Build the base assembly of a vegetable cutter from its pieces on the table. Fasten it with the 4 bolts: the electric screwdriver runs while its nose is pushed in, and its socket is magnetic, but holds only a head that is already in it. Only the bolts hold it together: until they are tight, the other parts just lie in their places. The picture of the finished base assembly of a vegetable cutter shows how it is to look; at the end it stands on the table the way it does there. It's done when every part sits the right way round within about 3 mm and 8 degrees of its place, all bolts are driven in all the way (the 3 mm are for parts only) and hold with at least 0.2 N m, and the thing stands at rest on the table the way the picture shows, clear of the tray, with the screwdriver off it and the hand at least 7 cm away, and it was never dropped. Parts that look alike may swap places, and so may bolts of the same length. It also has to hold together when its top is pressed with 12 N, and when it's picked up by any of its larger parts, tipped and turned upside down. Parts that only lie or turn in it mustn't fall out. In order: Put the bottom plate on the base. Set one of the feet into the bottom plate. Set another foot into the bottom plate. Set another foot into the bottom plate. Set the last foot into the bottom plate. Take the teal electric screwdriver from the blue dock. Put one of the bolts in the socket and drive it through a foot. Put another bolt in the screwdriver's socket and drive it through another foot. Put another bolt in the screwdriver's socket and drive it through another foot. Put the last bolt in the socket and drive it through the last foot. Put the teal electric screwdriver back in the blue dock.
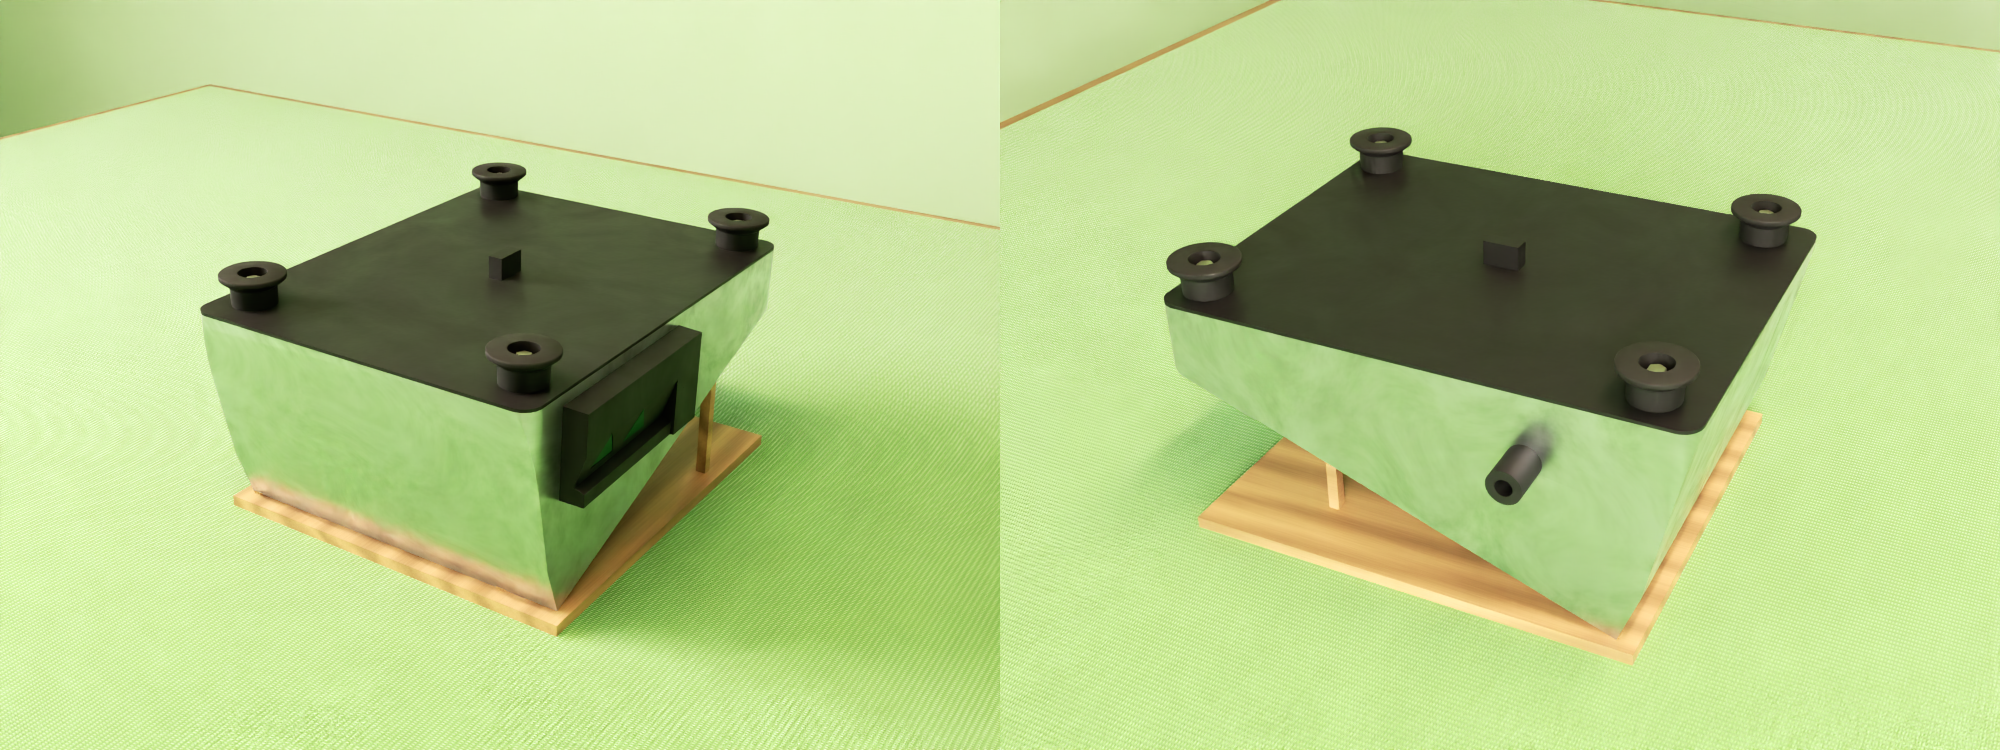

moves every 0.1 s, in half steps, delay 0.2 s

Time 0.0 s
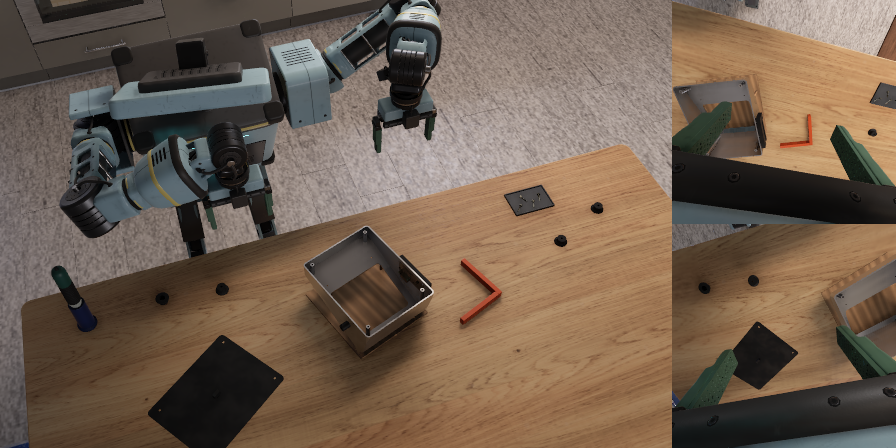C551 R447802495501600500595500530110e377776483 L535797544500600500595500531110e545758619

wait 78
R500502500 L500502500
Le503492500
hold
R500502500e494488499 Le506484501
Re493486498 L500504500e507480502
Re493480501 Le507474502
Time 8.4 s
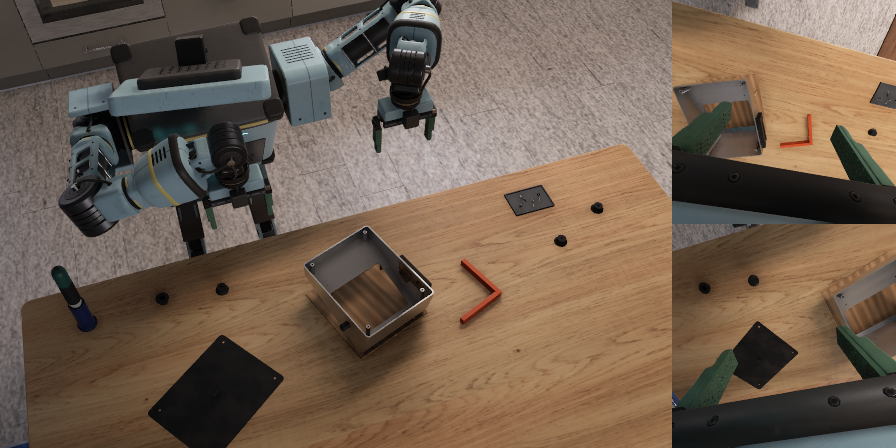C551 R447802495501600500595500530110e376775483 L535797544500600500595500531110e545757619

Re493482501 Le508476501
Re493478501 Le507472502
Re491478502 L500502500e506468501
Re491478505 Le506466501
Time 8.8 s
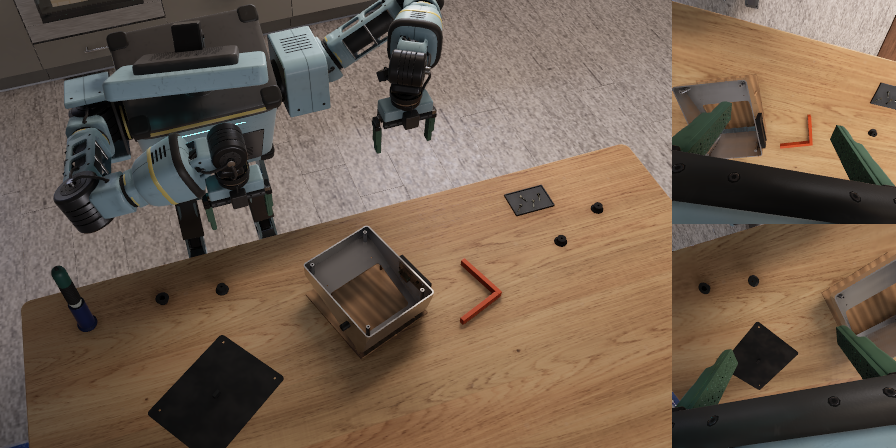C551 R447802495501600500595500530110e375771483 L535797544500600500595500531110e547752620

Re492474506 Le506464501
Re492474509 Le504462499
Re492476509 Le502462499
Re493476511 L500500500e500466500
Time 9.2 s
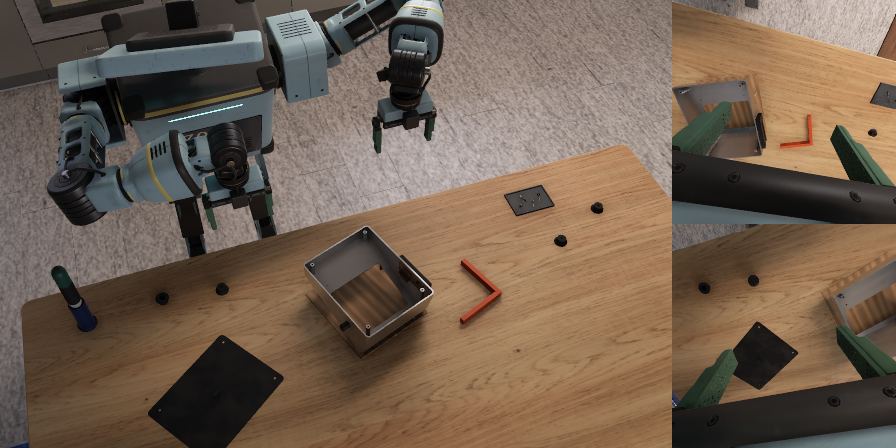C551 R447802495500600500595500530110e373766484 L535797544500600500595500531110e548744620

Re495478509 Le499470498
R500496500e496480511 L500496500e499472498
Le500476500
R500496500 L500496500
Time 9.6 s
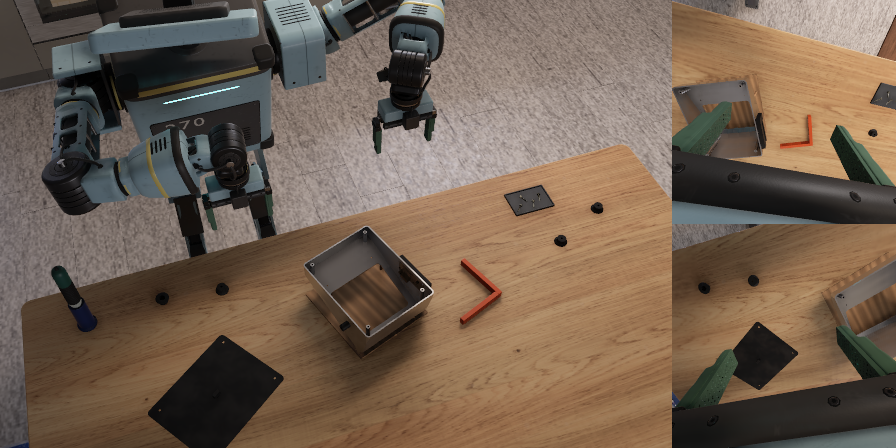C551 R447802495500600500595500530110e371761486 L535797544500600500595500531110e548737620

hold
hold
hold
hold
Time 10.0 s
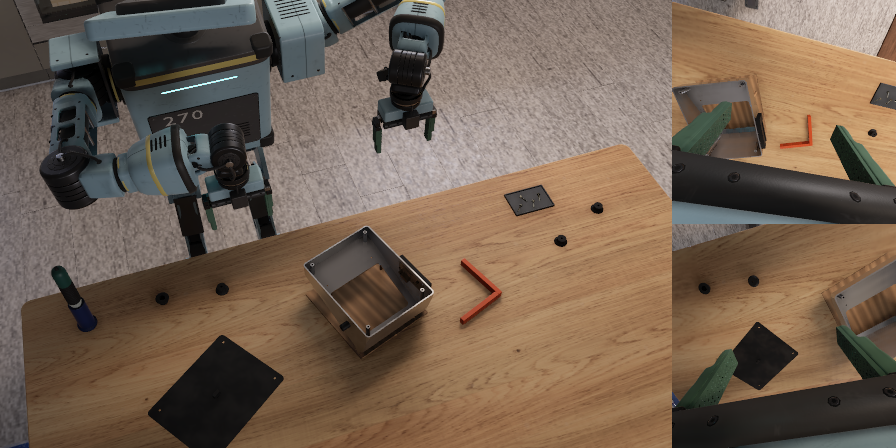C551 R447802495500600500595500530110e371759487 L535798544500600500595500531110e548734620

hold
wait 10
L500500500
hold
B500501500
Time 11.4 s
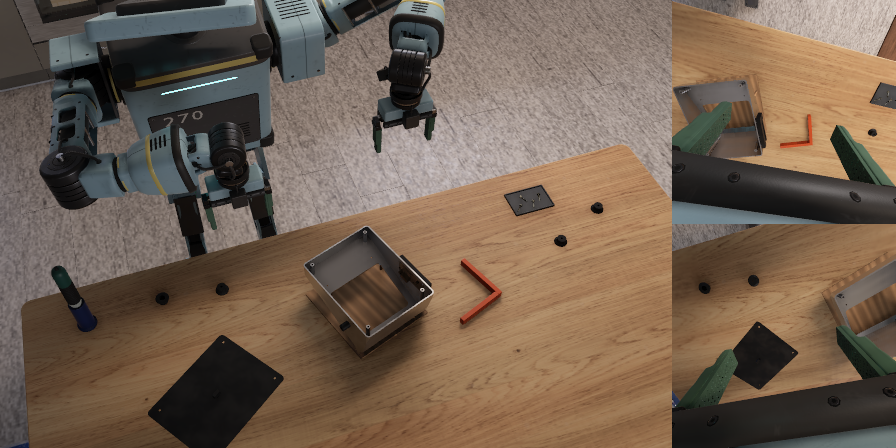C551 R447802495501600500595500530110e371759487 L535797544500600500595500531110e548734620

B502504500
B504508500
B505513500
B507518500
B509522500
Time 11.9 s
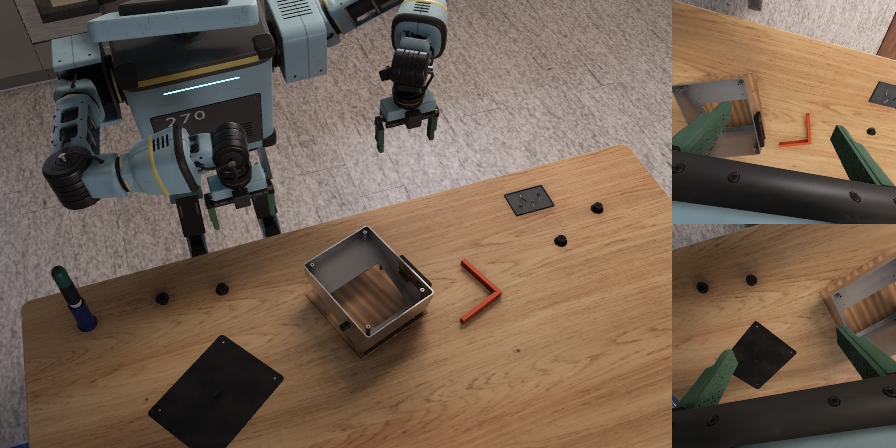C551 R450802494501600500595499530110e374759487 L538797544500600500595500531110e551734620

R503500500 B510525500
B511528500
B512531500
B513533500
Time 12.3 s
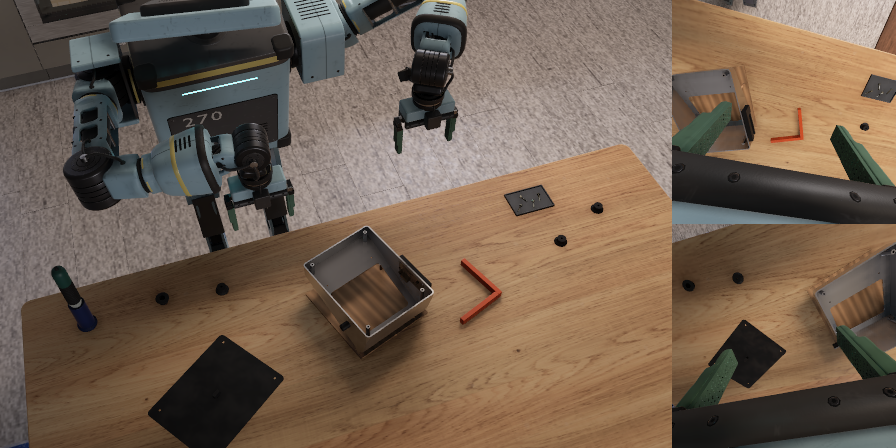C551 R460802494501600500595499530110e383759487 L548797543500600500595500531110e560734619

B514535500
B515537500
B515537500
B515537500
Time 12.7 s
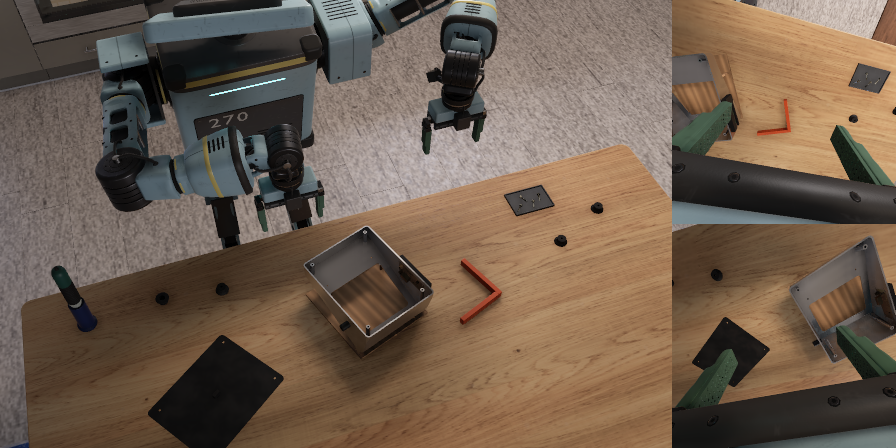C551 R476802493501600500595500530110e398759486 L564797542500600500595500531110e575734618

B515537500
B515536500
B514535500
B513533500
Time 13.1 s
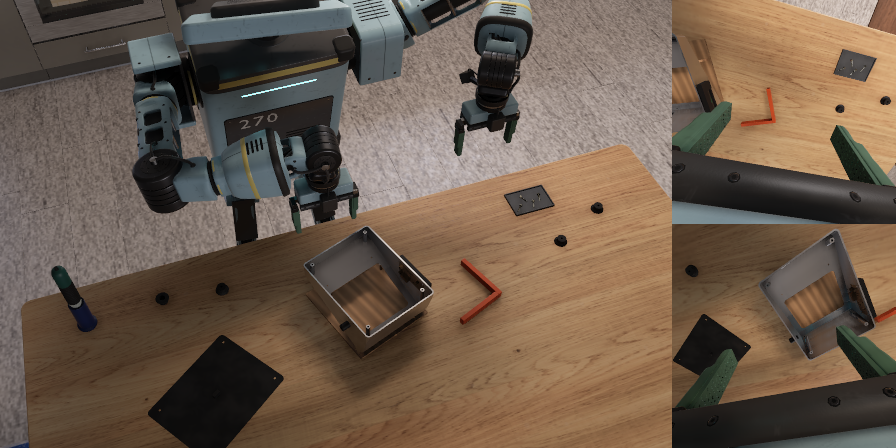C551 R494802491501600500595500530110e416759484 L582797541500600500595500531110e593734617

B512530500
B511527501
B509523500
B508520500
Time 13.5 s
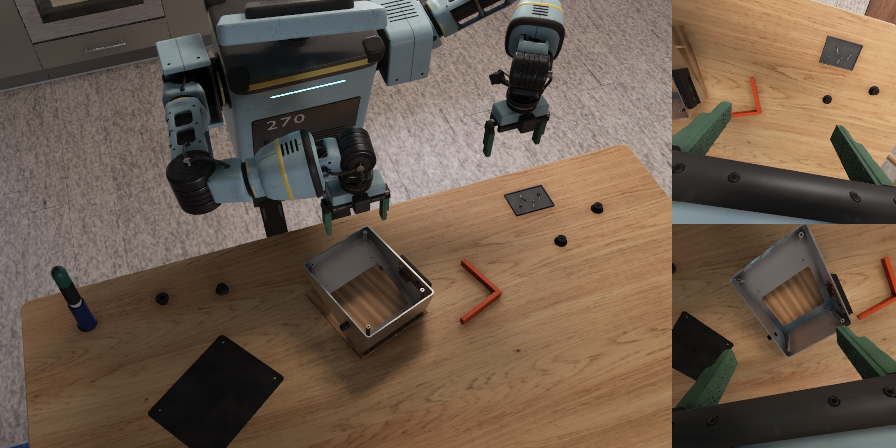C551 R509802490500600500595500530110e431759483 L597797540500600500595500531110e608734615

B507516500
B505512500
B503507500
hold
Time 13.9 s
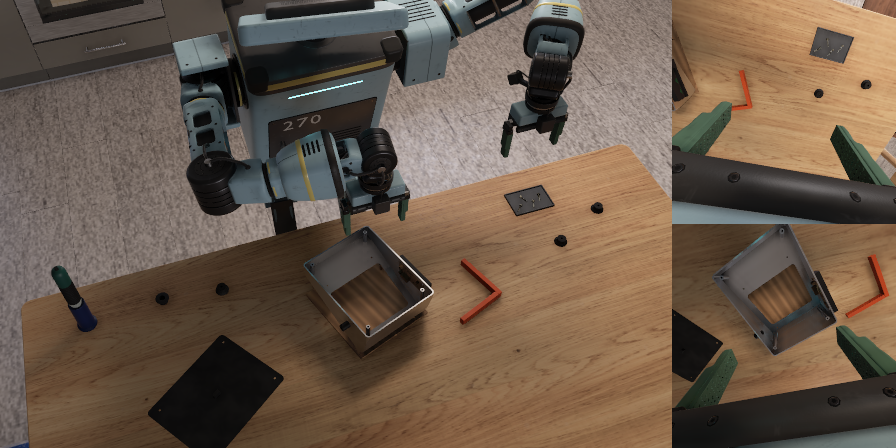C551 R518802489500600500595500530110e441759482 L606797539500600500595500531110e618734615

hold
hold
hold
hold
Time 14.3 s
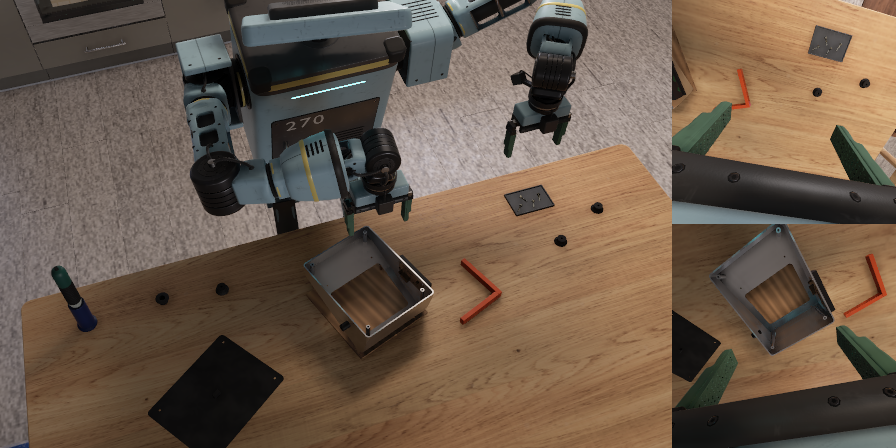C551 R519802489501600500595500530110e443759482 L607797539500600500595500531110e620734615

hold
hold
hold
hold
hold
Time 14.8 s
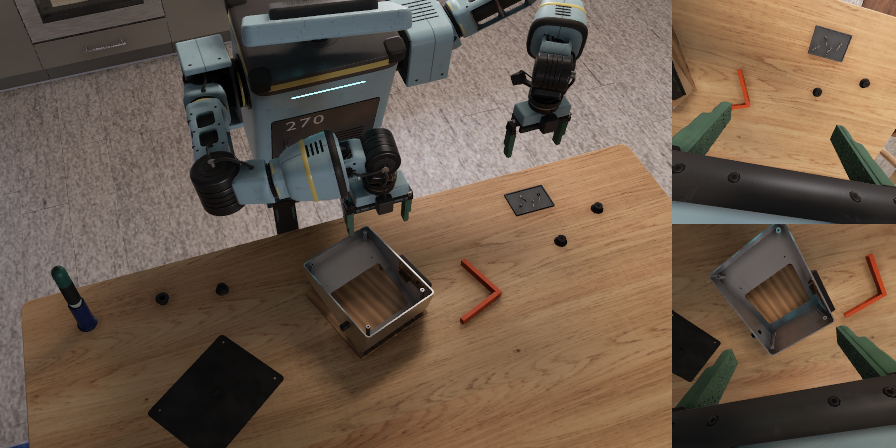C551 R519802489501600500595500530110e443759482 L607797539500600500595500531110e620734615

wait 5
L502500499
L503502495497502500500
L505504491493504498500
L512504486489508496500e501506507
L515506480486510496500
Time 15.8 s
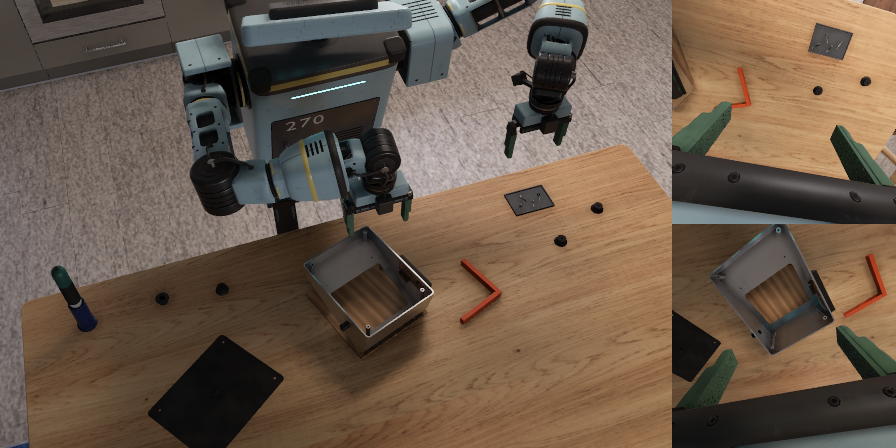C551 R519802489501600500595500530110e443759482 L608797538500600499595500530110e620734615

L517506474481512495500e503510510
L522506467477516493500e503510513
L526504462474520490500e503514513
L526506459472524487500e506520513
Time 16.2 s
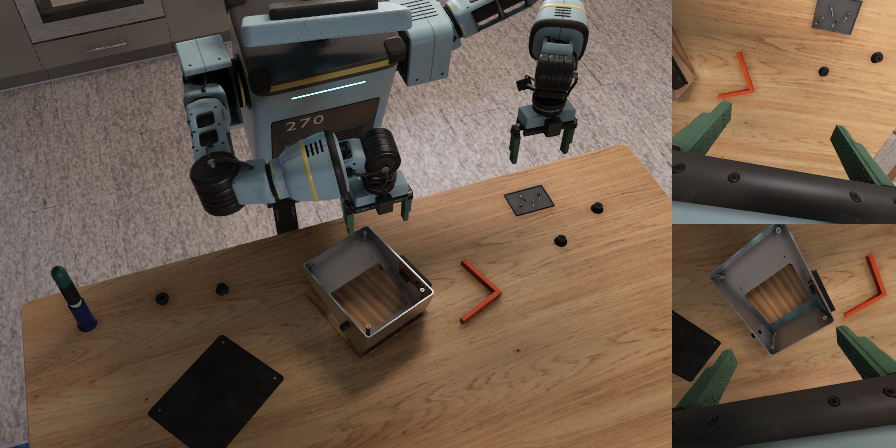C551 R519801489501600500595500530110e443759482 L611798533503599486598500522110e621736616

L527502453469526484500e505522516
L526496449467530480500e505522516
L525496447464534477500e507528515
L521484443460536475500e506528518
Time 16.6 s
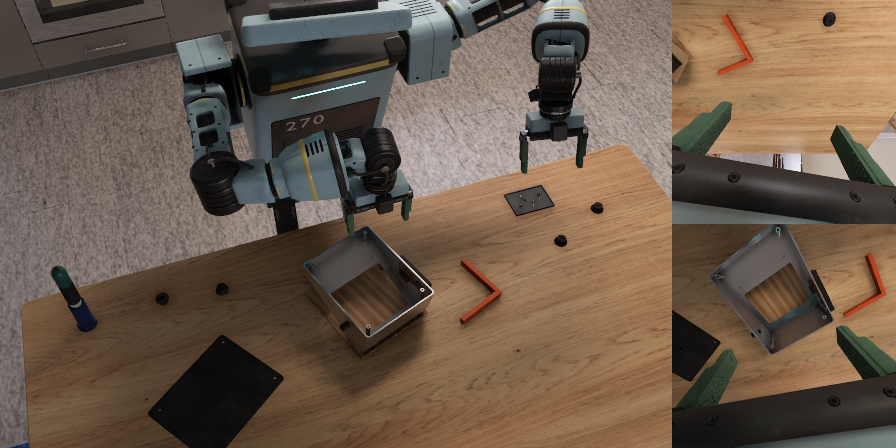C551 R519802489501600500595500530110e443759482 L617799524509593464600492504110e622739619

L514482443459540471500
L508478443458542467500e507536512
L498470443457544462500
L488464446456548458500
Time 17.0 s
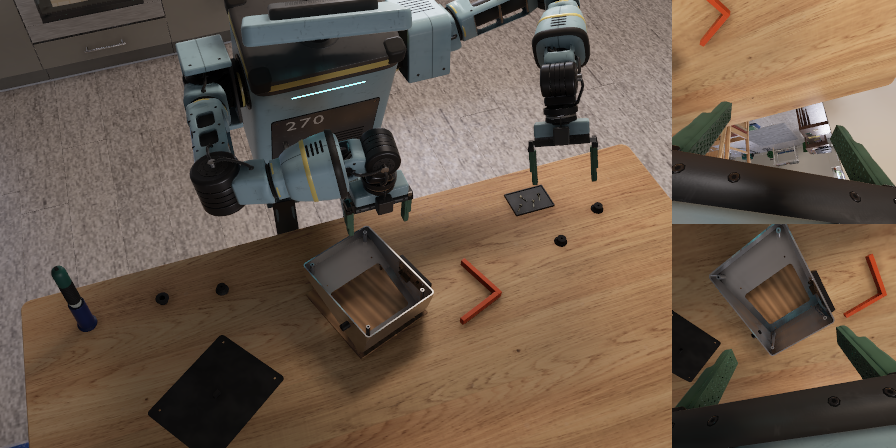C551 R519802489501600500595500530110e443759482 L621796511511576436593470480110e623746623

L480456449453550450500e508538507
L475450456453550440500e508542507
L473448466455546434500
L468452472457542430500e504538499
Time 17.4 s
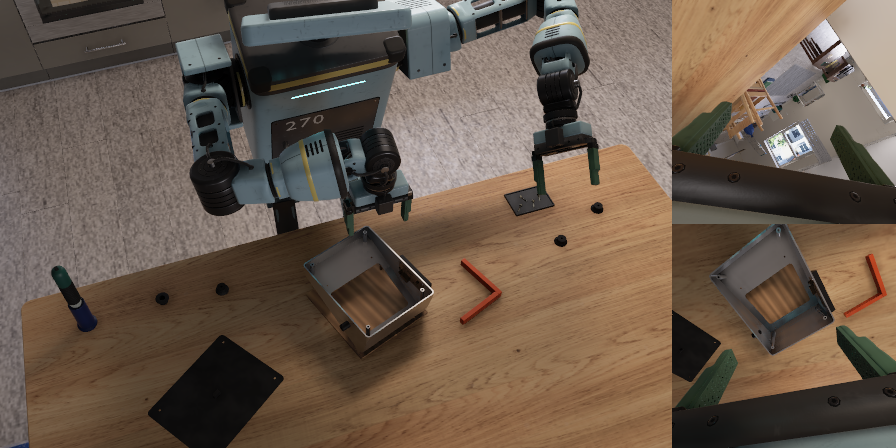C551 R519801489501600500595500530110e443759482 L618787500503546411566432467110e625754624

L457446478459542425500
L446452484458540424500
L437454491456540422500
L425468496456540422500
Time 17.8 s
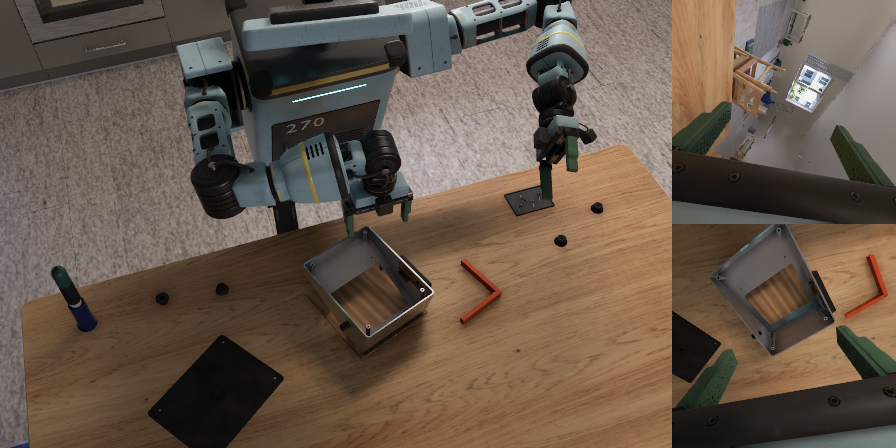C551 R519802489500600500595500530110e443760481 L609776494489517402509402482110e626761624

L419474501455540421500
L411482507454540419500
L409494514454540422500
L409504521453540425500e504518473
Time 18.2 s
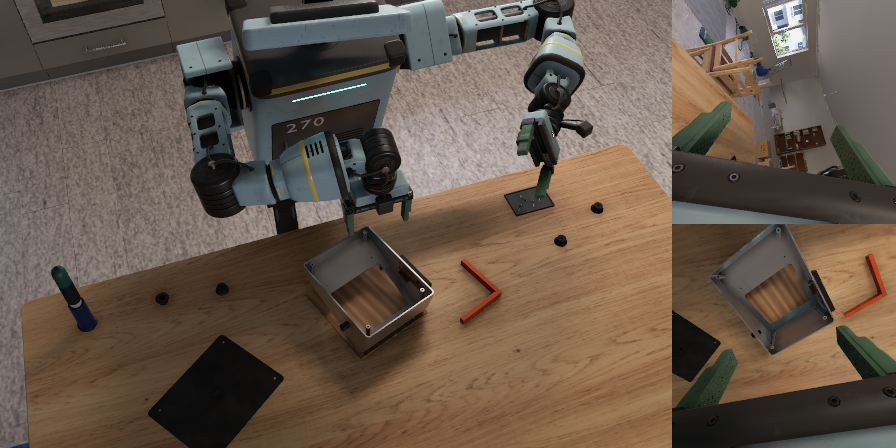C551 R519802489501600500595500530110e443760482 L592769494463498407451415521110e627769621

L410514525454540426500
L414522527454540426500e505510471
L421546529457540430500
L431536532455540434500e503508472
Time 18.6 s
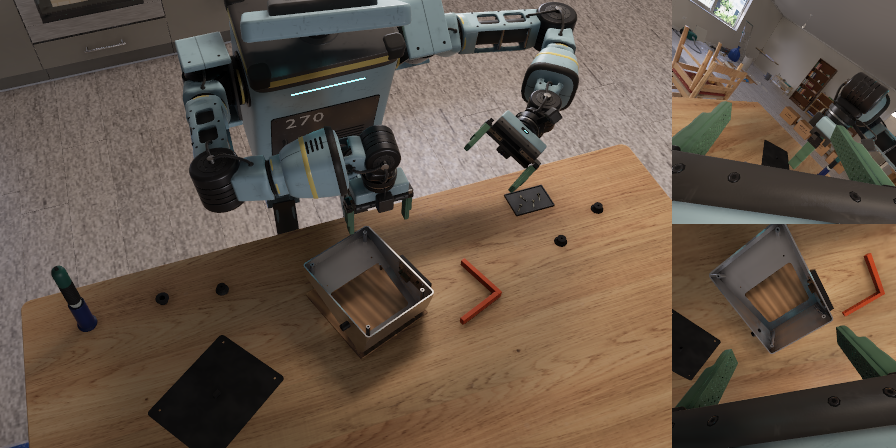C551 R519801489501600500595500531110e443757483 L572770499435497424429468562110e628774616

L439544533458538437500
L448548534460538440500e503500472
L458554531465536443500
L469550525466536448500e502498473
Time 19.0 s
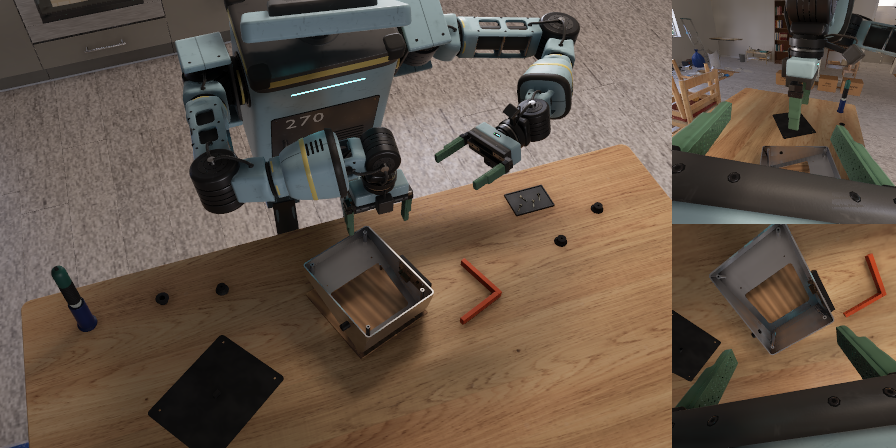C551 R519802489501600500595500530110e443758483 L557780506417512445449525582110e629776609

L477548523470534452500
L483548521474532457500
L489546519478528459500e504494479
L497538515479526463500
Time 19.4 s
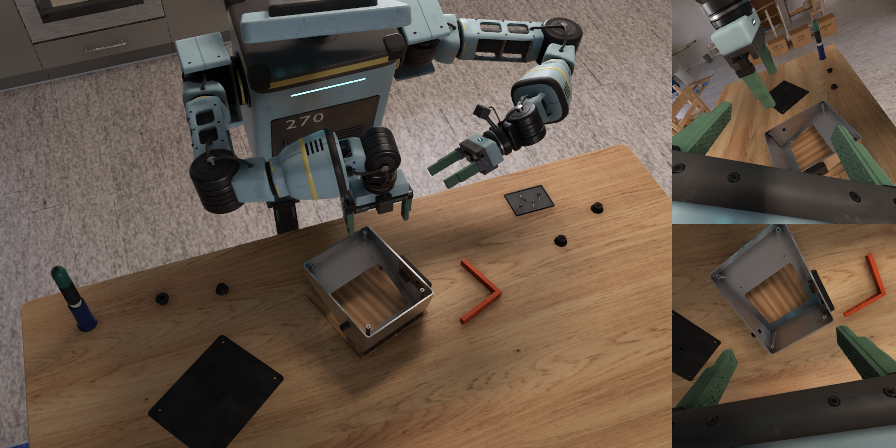C551 R519802489501600500595500530110e443758483 L551791512414533462488559580110e629776604

L500532513481524469500
L500526510485520474500e498492488
L503526508491516479500
L504518505493512485500
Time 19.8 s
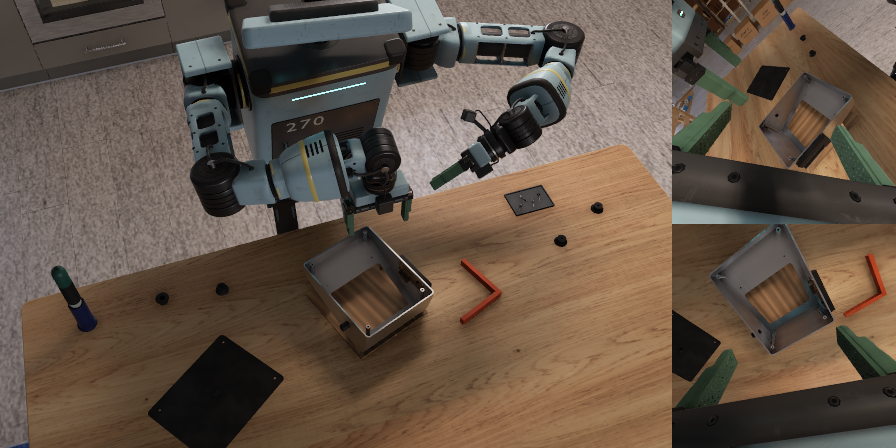C551 R519801489501600500595500530110e443759482 L550800515418550472519570569110e630775600

L502516503494508489500
hold
hold
hold
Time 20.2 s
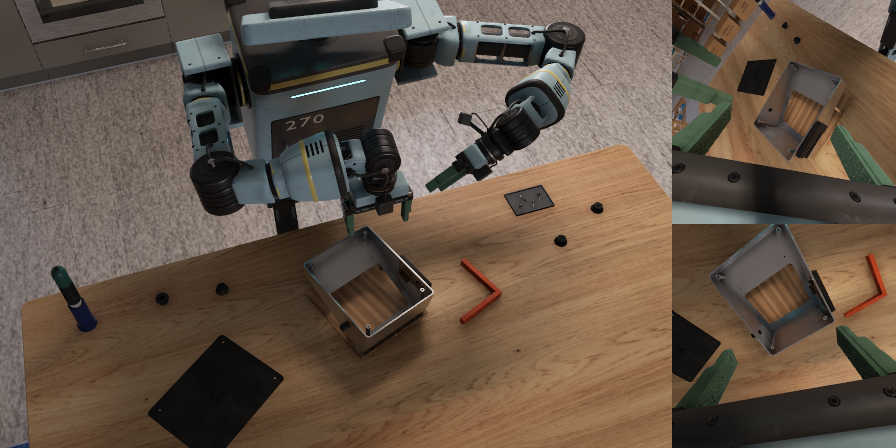C551 R519802489500600500595500530110e443759482 L551803516422557475532571563110e630775598

L500500500
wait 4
R489506493500502500460
R465520479500510500460
R442536462500518500460
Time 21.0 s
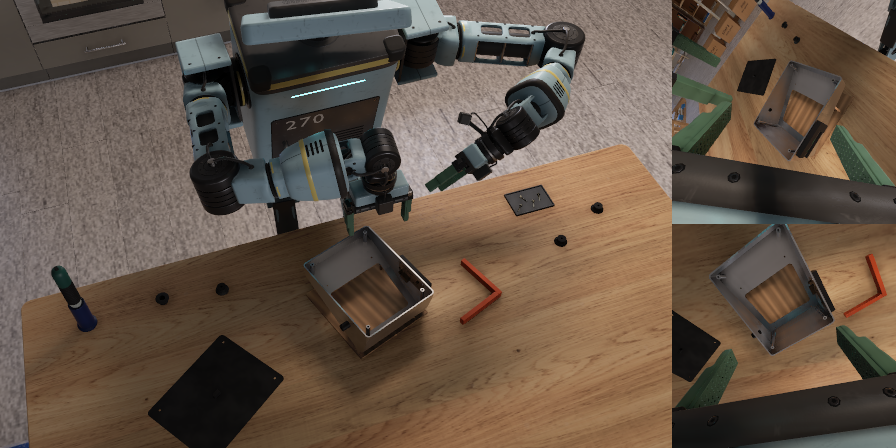C551 R519802489501600500595500530110e443758482 L551803516422557475532571563110e630775598

R427544453500522500460
R419548449500524500461
R419546449500524500500
R419546449500524500500
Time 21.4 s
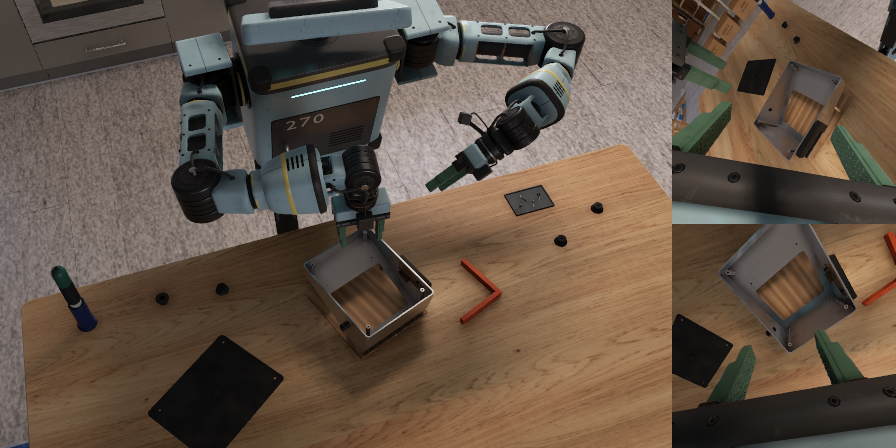C551 R506810481501600499599500517052e427765480 L551803516422557475532571563110e630775598

R420548451500524500500e423522505
R422548450500524500500 Le500494497
R422546450500522500500
R421544448500522500500 L500498500499500498500
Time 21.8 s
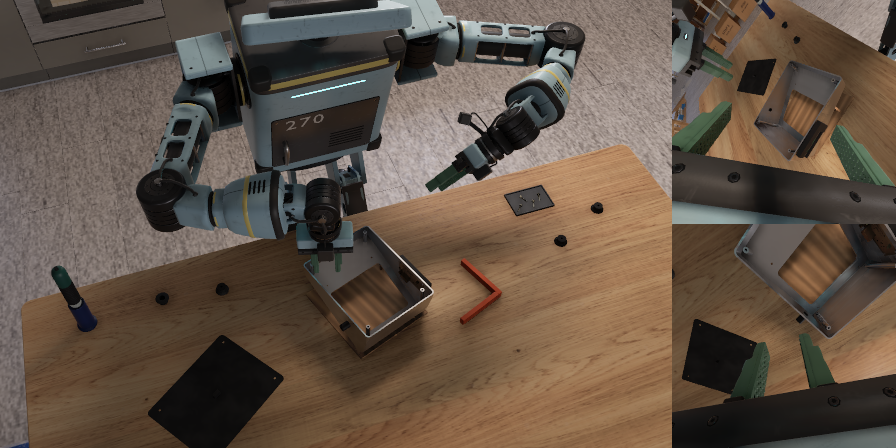C551 R490819471501600499600499501034e413769481 L551803516422557475531571563110e630775598

R420548451501524502500
R422548450500524500500
R421548448500524500500e449512520
R419546449498524501500
